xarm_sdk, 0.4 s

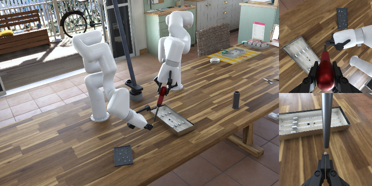R 433 -189 60, 18 69 -70, 97 -26 0, 2. L 460 -89 270, -9 -34 -94, -54 -77 33, 35. Camera 1476 -857 920, -76 46 -46, 55 83 -8
right.set_servo_cartesian([432.7, -188.9, 60.2, -179.9, -45.9, 75.0])
right.set_gripper_position(18)
left.set_servo_cartesian([460.3, -89.2, 270.4, 160.7, -6.5, -32.9])
left.set_gripper_position(331)

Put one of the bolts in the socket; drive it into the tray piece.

right.set_servo_cartesian([436.3, -183.7, 77.3, -179.9, -46.0, 74.9])
right.set_gripper_position(0)
left.set_servo_cartesian([460.4, -89.1, 271.3, 160.6, -6.6, -32.9])
left.set_gripper_position(0)
